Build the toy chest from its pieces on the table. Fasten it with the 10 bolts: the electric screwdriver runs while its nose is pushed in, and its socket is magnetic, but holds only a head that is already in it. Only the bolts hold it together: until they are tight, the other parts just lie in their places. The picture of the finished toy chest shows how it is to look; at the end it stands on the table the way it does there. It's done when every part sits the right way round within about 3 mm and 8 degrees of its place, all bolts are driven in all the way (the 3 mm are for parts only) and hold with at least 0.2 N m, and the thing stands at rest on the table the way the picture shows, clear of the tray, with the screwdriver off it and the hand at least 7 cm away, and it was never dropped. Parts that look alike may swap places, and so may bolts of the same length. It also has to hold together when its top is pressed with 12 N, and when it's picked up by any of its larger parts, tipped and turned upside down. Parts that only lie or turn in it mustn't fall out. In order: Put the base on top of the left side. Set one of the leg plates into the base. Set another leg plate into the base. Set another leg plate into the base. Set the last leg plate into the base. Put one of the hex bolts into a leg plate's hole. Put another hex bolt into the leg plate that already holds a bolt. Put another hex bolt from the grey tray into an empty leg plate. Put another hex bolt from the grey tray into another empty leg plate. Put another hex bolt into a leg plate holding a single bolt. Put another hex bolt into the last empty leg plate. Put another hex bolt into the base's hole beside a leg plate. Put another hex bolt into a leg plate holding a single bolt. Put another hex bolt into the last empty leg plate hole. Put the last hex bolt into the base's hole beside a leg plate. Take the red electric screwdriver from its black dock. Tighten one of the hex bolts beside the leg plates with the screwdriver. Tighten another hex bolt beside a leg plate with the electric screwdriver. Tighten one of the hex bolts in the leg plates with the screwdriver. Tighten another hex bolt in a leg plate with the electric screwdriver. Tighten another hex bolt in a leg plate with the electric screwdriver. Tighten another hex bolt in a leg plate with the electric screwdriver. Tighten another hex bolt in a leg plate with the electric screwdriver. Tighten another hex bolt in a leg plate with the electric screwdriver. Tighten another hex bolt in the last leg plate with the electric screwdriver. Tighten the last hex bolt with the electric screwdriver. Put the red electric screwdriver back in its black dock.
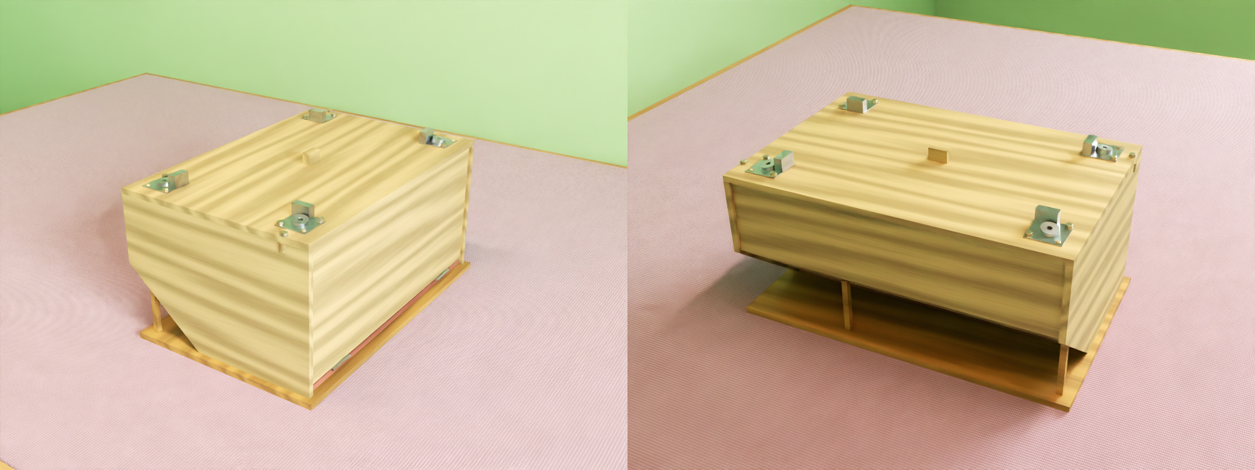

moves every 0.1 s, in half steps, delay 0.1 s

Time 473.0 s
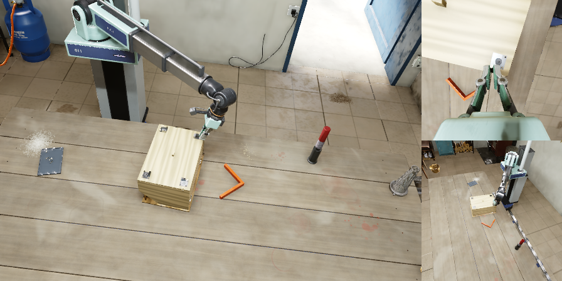C549 R514795505470595496493502600006e513738525

hold
R500504500
hold
hold
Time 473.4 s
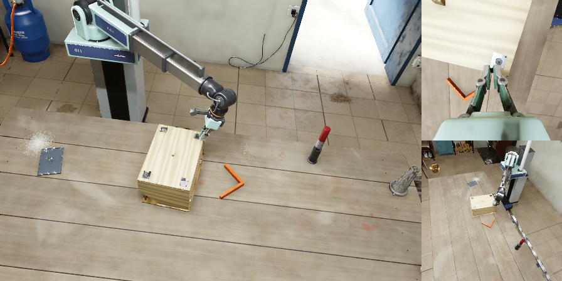C549 R514795505470595496493502600006e513739525

hold
hold
hold
hold
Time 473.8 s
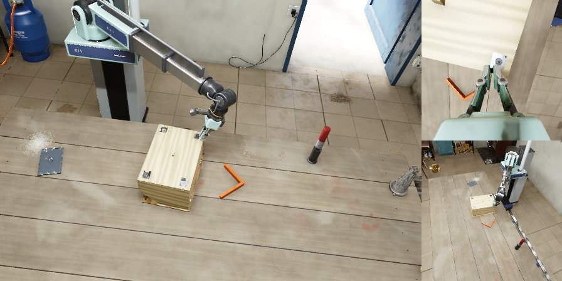C549 R514796505471595496493502600006e513739525

hold
hold
hold
hold
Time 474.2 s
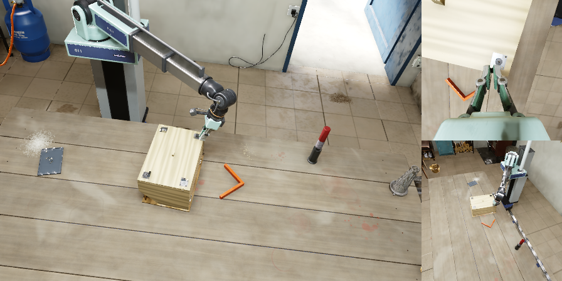C549 R514796505471595496493502600006e513739525

hold
hold
hold
hold
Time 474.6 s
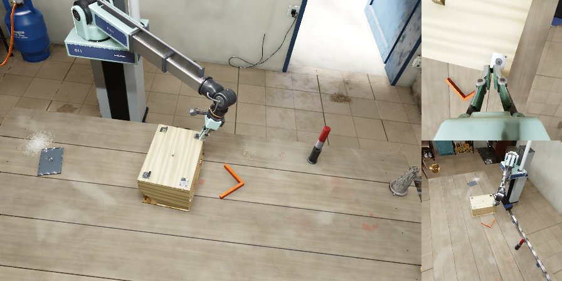C549 R514796505471595496493502600006e513739525

hold
hold
hold
hold
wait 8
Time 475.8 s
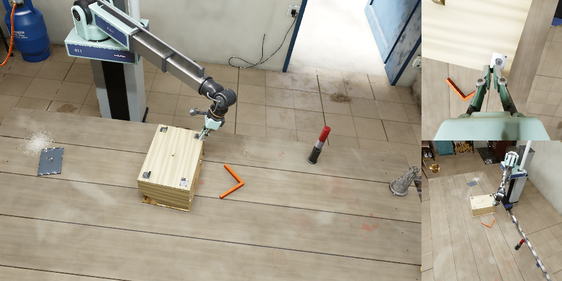C549 R514796505470595496493502600006e513739525

hold
hold
hold
hold
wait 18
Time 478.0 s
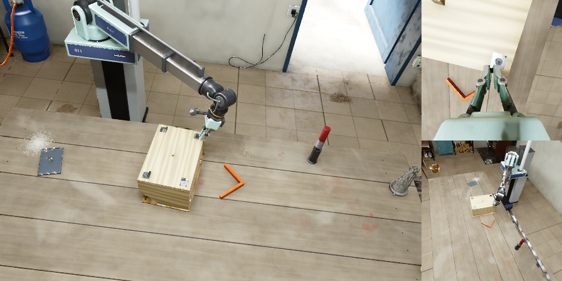C549 R514796505471595496493502600006e513739525

hold
hold
hold
hold
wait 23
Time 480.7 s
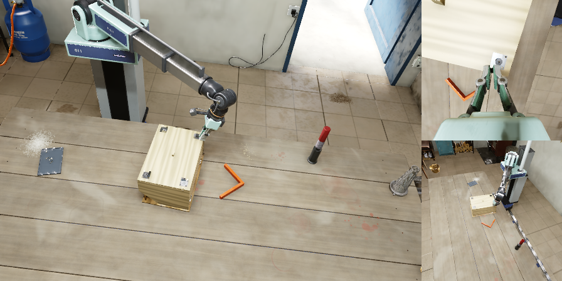C549 R514796505471595496493502600006e513739525

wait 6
R500500500500500500509
hold
hold
hold
R500500500
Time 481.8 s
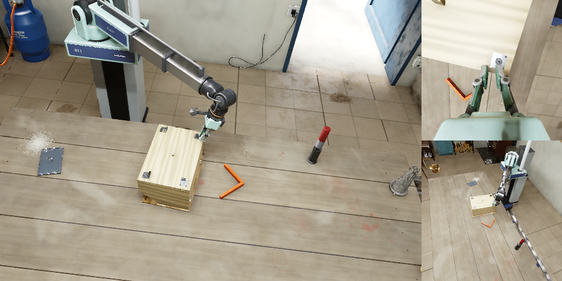C549 R514796505471595496493502600015e513739525

R497486500
R494466499499500498500
R467452499500496497500
R431448500502490496503
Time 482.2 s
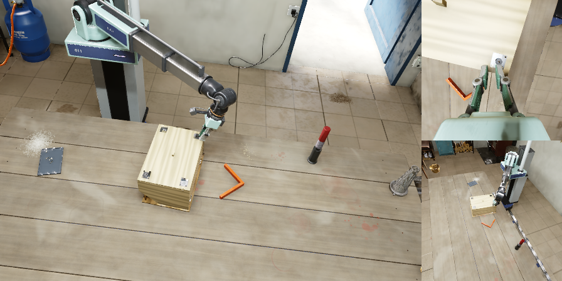C549 R514794505471596496493502600015e513737525

R396458498506482498500
R378466498512472499500
R371480499517466503500
R368488498520464503497
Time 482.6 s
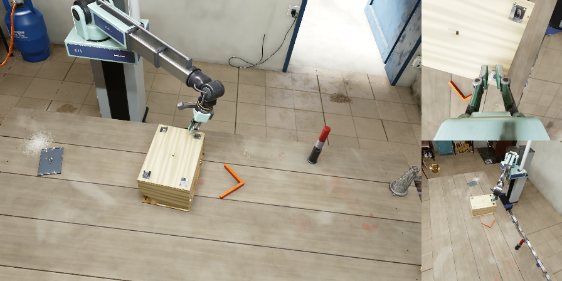C549 R497785505473596496481498598015e493730526

R366492498520464503500
R364492496520466500500
R364496496520466500500
R366500495520466500500
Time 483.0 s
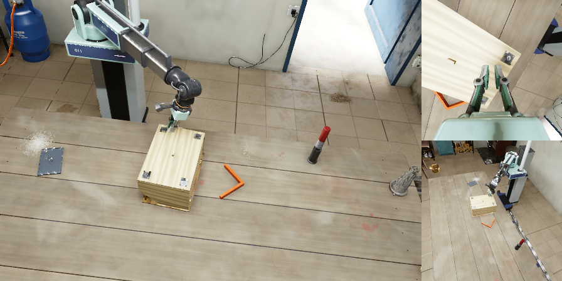C549 R474784505472596502461487591012e472729525

R367504497520468500500
R368504498522468499500
R366506498522470499500
R363506497523470498500
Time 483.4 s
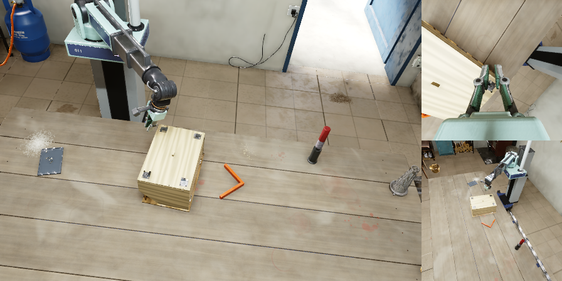C549 R455785505472596507447478582012e457729523

R361510498523472498500
R361512498524472495500
R361516498524472495500
R363520497524474493500
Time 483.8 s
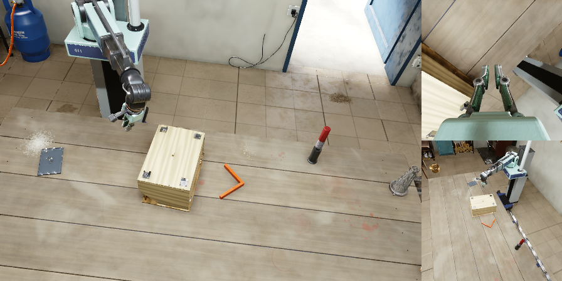C549 R429787505472595517432468566012e432731520

R366524498524474493500
R366526498526476491500
R367526499525476490500
R368526501525476487500
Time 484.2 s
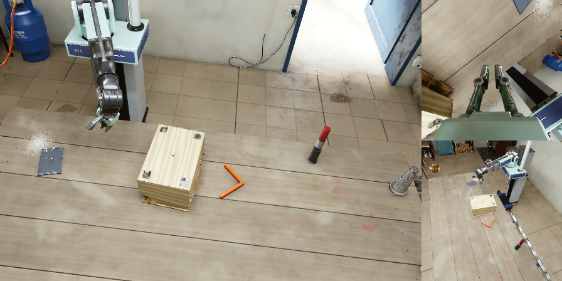C549 R409790505474593525422464552012e416735516

R370528500524476485500
R370528497526476484500
R372532496524478483500
R374538496525478480500
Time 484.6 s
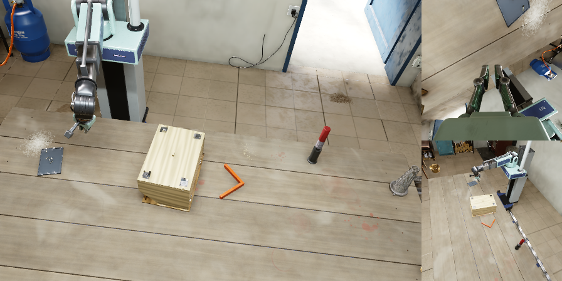C549 R387795506478591536413465535012e396739512

R376544498524478478500
R378550498524478475500
R381558499526476474500
R386562498525476473500
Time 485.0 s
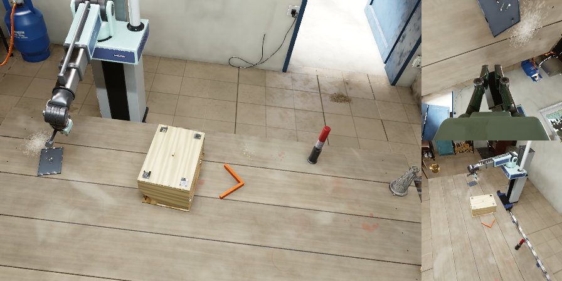C549 R366802506484587546406473519012e374747506

R393574498523476471500
R403584495524476468500
R422590497522480472500
R443588496519486479500
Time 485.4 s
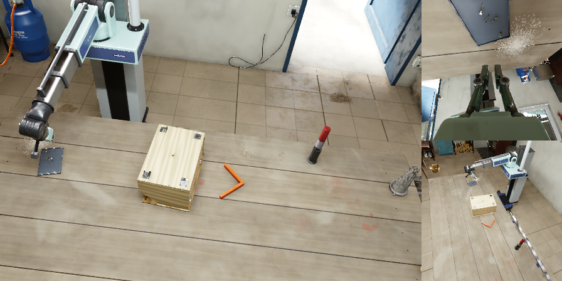C549 R347813507492582557401489503012e354760499

R466574500515494490500
R483558500509498496500
R493542500
R500528500
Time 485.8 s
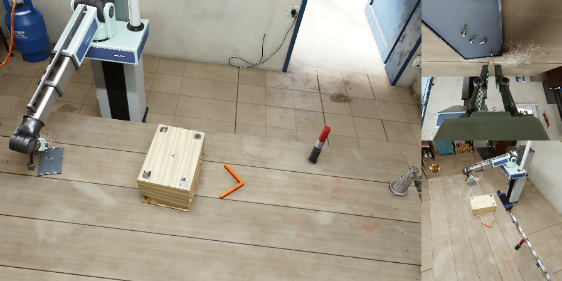C549 R340826507497576564400499496012e345774494

R500518500
R500512500
hold
hold
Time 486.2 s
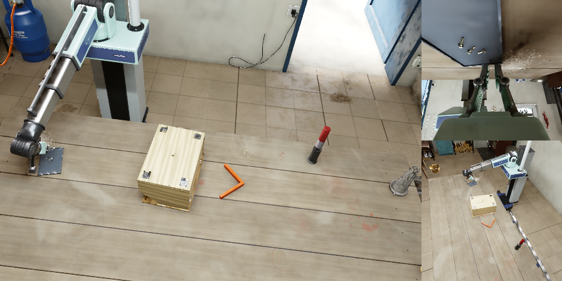C549 R339830507497576565400499496012e345778493

hold
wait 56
R503504500500498497500
R503508500500496497500
R504510499
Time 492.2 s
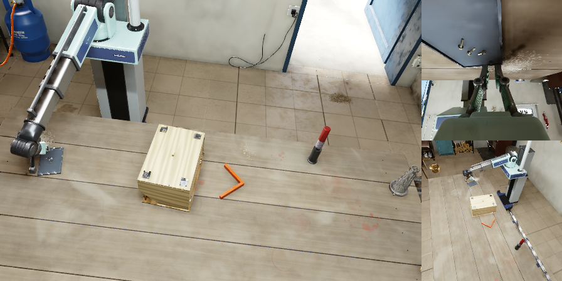C549 R340831507497576565400499496012e345778493

R502510499
R502508499
R500508500
hold
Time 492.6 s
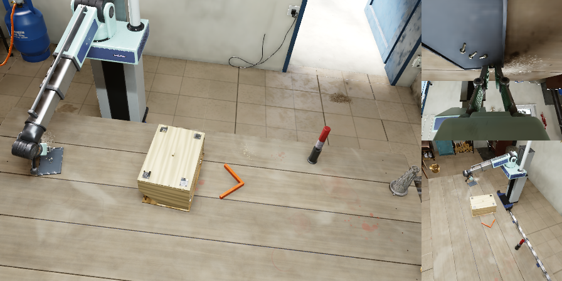C549 R340832507496576565400500495012e346779493

hold
R500502500500500500488
hold
hold
hold
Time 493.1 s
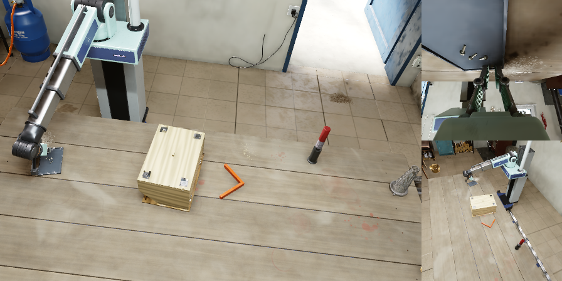C549 R340833507496576565400500495006e346780493

hold
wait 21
R500498500
R501480502497500502500
R505456504493500505500
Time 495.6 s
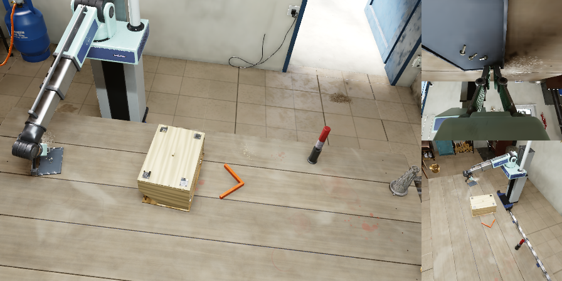C549 R340832507496576564400500495006e346779493

R525430507483502514500
R549416510475504523500
R575412515467504533500
R593414517462504537500
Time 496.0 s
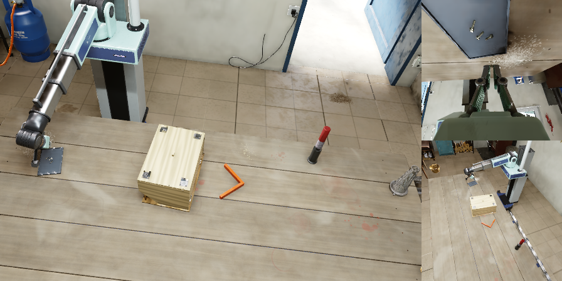C549 R346820508488583555401488497006e356765501

R606422518461504535500
R613432517459502532500
R619440518457502529500
R622446519457502526500
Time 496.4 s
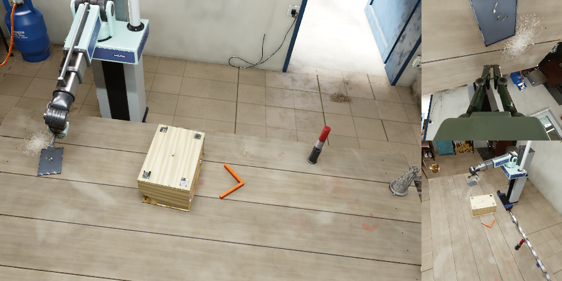C549 R362809510473589537405469503006e374754512

R623452520456500521500
R623458520456500517500
R625460524452498512500
R629462526451498508500
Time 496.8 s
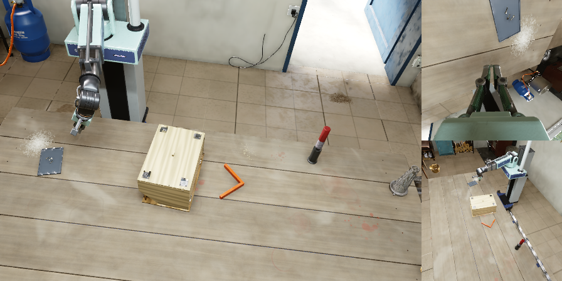C549 R386800513460591511410458514006e402744532

R631464525454496504500
R633466521456496500500
R633470521455496495500
R635472524455496493500
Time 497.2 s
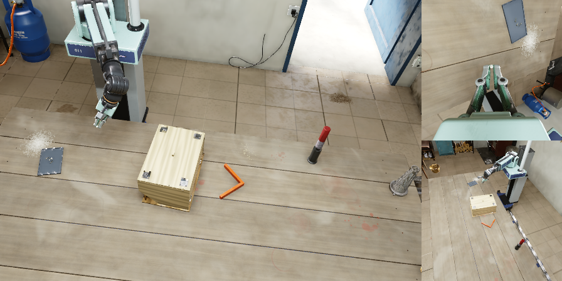C549 R405795515458590488411461522006e416740545

R633474525457496489500
R633474525460496485500
R634478522462496481500
R634482522462496478500
